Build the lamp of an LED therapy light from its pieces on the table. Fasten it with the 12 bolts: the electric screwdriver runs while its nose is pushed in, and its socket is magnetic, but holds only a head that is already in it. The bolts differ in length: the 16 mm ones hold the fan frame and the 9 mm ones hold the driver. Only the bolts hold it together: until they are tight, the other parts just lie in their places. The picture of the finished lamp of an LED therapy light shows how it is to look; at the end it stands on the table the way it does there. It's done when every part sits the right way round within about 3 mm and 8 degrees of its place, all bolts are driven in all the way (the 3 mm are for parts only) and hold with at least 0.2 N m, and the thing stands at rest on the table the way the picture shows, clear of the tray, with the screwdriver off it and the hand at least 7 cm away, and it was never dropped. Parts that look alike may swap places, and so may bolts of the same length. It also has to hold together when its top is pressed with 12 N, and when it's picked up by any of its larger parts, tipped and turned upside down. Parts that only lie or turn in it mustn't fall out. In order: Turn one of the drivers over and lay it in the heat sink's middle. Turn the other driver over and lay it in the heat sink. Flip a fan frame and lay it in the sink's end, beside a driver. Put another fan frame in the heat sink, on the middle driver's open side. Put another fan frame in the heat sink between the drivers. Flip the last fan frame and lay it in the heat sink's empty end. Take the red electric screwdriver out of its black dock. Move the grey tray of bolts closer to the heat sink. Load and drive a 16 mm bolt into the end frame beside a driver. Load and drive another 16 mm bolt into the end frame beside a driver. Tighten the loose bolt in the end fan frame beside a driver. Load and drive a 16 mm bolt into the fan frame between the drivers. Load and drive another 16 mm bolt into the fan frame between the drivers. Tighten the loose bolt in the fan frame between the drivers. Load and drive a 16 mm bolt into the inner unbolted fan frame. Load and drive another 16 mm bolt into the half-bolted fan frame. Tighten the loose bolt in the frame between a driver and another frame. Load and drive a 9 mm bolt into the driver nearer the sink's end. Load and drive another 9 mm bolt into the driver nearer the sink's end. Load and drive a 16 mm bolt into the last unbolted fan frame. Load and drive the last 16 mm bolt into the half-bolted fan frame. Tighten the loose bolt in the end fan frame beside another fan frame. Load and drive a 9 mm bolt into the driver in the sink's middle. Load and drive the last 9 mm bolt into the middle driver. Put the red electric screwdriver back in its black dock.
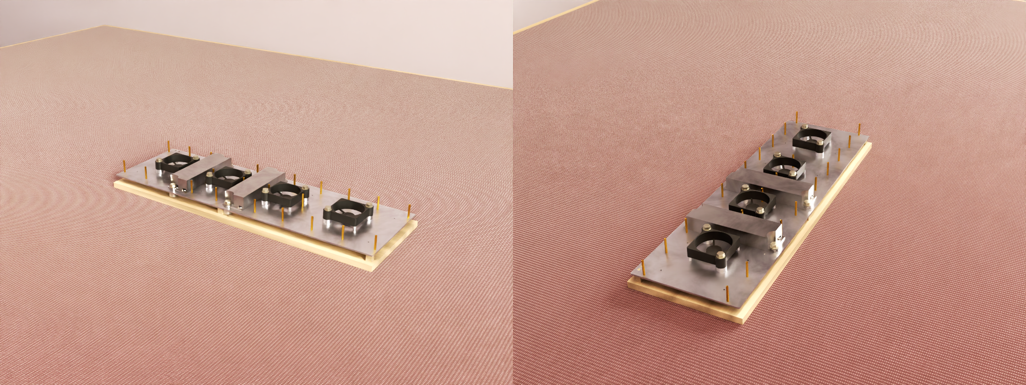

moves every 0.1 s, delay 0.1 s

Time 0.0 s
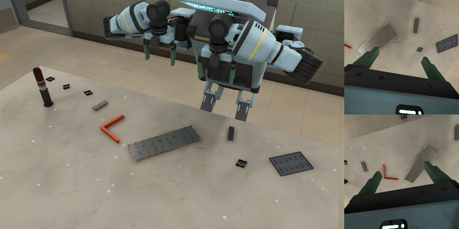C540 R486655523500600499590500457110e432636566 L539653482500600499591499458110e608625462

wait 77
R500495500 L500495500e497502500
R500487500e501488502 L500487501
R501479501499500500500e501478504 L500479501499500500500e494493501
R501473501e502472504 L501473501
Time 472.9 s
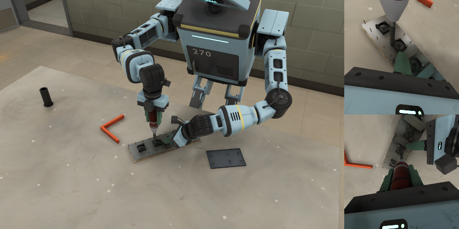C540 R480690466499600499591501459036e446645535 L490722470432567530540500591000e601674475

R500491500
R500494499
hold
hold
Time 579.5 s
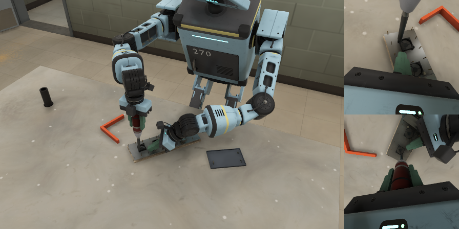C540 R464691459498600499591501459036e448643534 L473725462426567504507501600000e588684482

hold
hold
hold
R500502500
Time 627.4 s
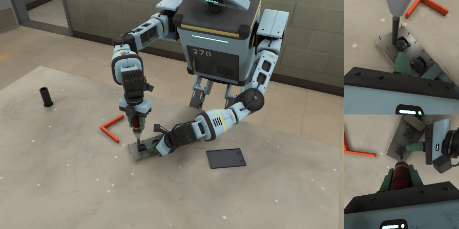C540 R464692459499600499592501460036e448644534 L473725462432567529541501591000e576680484

hold
R499506500
hold
hold
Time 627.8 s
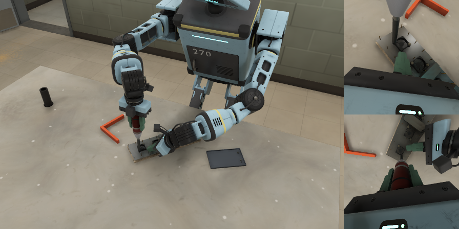C540 R464692459499600499592501460036e448644534 L473725462432567529541501591000e576680484

hold
hold
hold
hold
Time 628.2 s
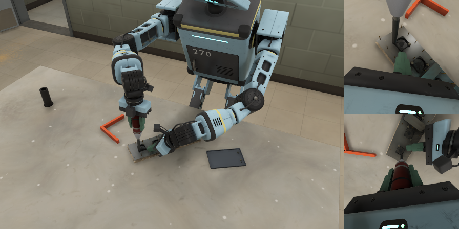C540 R464692459499600499592501460036e448644534 L473725462432567529541501591000e576680484

R500506500
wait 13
R499504500
R499502501
R499500501
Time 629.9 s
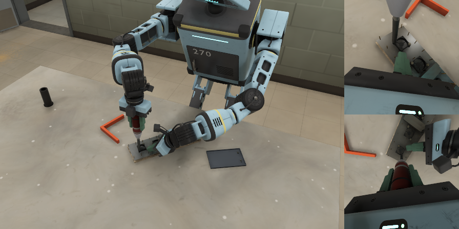C540 R464691459499600499592501460036e447644534 L473725462432567529541501591000e576680484

R499499501
R499497500
R499496500
R499493500
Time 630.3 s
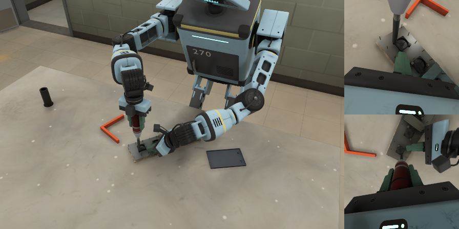C540 R464691459499600499591500460036e447643534 L473725461432567530541501591000e577680484

R500490501
R501491500
R501493500
hold
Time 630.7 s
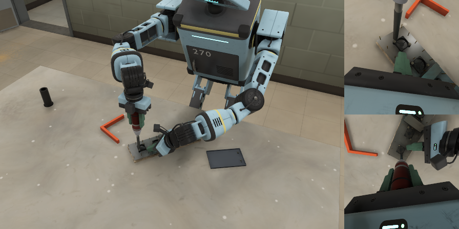C540 R464687459499600500591501460036e448641534 L473725462432567529541501591000e576680484

R499498500
hold
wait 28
R500498499 L501504500
R500494500 L503496500
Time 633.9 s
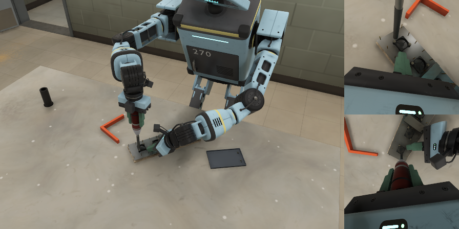C540 R464687459499600500591501460036e448641534 L473725462432567530541501591000e576680484

R500488501 L505485499501500498514
R506483507499501499500 L514477498503497496508
R515483513498502497500 L526479497505493493500
R524488519498502494500 L539488498510485487500
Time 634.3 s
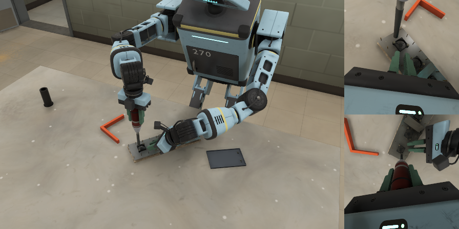C540 R466682461500600498591499459036e445639536 L477719461434569529537496593008e584678480

R531493523498502492500e482503514 L547496500515477481500
R533495525497503492500 L551502501517473478500
R534493526497503492500 L552503501517471478500
R534493525498503491500 L552501501515469478500
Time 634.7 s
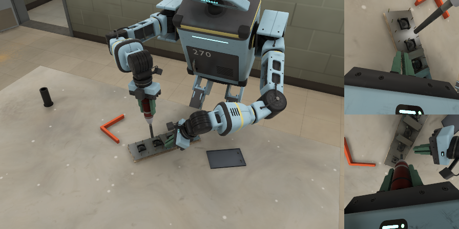C540 R479679471510599493589488456036e438641542 L498717461446581524499471596006e602675475

R533495524498503491500 L553501502513468479500
R533496525498503491500 L553501502511467480500
R534495524497503492500 L553501501510466480500
R534494525497503492500 L553501501508466481500e532487500
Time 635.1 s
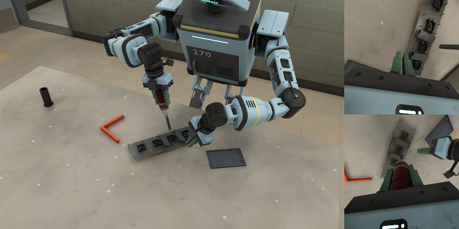C540 R493677481522597489584475452036e434645546 L521717461462591516445464576006e617671473

R534494525498503491500 L554502501507465481500
R534494525498502491500 L554501502505464482500
R533495524498502491500 L554501502503464483500
R532494523498503492500 L553500502501464485500
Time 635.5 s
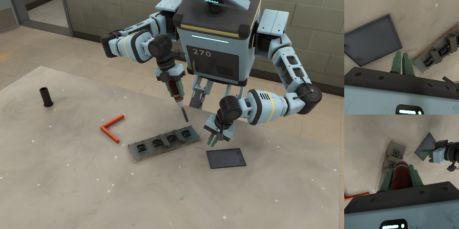C540 R508675492534593484579463451036e432648548 L544718462481598509408479533006e632667475

R530494522498503492500 L551501502499465486500
R526495520498502493500 L542506502498471488500
R520495516499501495500 L531512501498479491500
R514496512500501496500 L517514500499488495500
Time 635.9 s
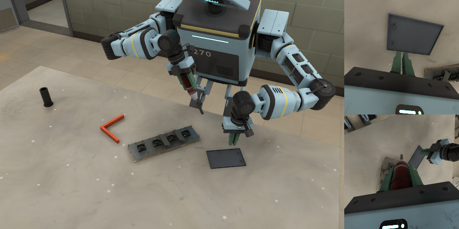C540 R521673501543588479572453449036e433650547 L564719462497600501401497487006e642665478

R509497507500500497500 L506512500
R505499503499500498500 L501508499500499499500
R502499501 L500505500
hold
